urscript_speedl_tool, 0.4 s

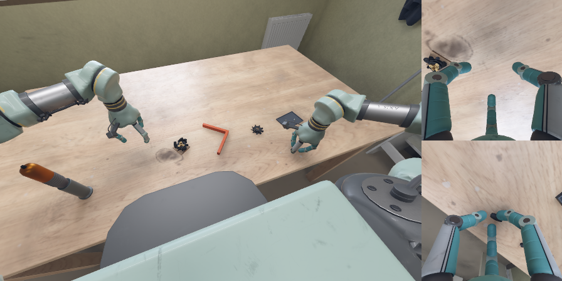R 367 543 340, 0 100 -1, 78 0 63, 22, tips 0 -19 146, 16 9 146, -16 10 147. L -293 471 359, 0 100 -1, -88 0 -48, 83, tips 0 50 147, 43 -25 146, -43 -25 146. Base. Camera 1329, 0 82 57, 100 0 0

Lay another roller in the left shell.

speedl(in_tool([0.002, -0.001, 0.005, 0.00, 0.00, 0.00]), a=5) # right
rq_move(215) # right
set_thumb([0.000, 0.000, 0.000]) # right
set_index([0.000, 0.000, 0.000]) # right
set_middle([0.000, 0.000, 0.000]) # right
speedl(in_tool([0.000, 0.000, 0.000, 0.00, 0.00, 0.00]), a=5) # left
rq_move(105) # left
set_thumb([0.000, 0.000, 0.000]) # left
set_index([0.000, 0.000, 0.000]) # left
set_middle([0.000, 0.000, 0.000]) # left
set_base([0.000, 0.000, 0.000])
